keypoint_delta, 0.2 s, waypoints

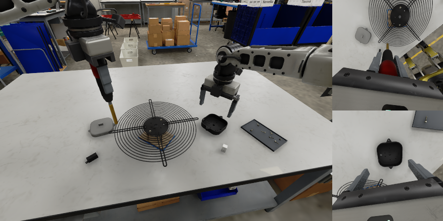R 197 362 451, 1 100 0, 75 -1 -66, 110. L -160 190 330, 1 100 1, 66 0 -75, 35. Base. Head 0 40. Camera 1232, 0 64 77, 100 0 0

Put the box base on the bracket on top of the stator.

R509522502510500508492499490 L500499501493500505507500491 B500500500 E499500
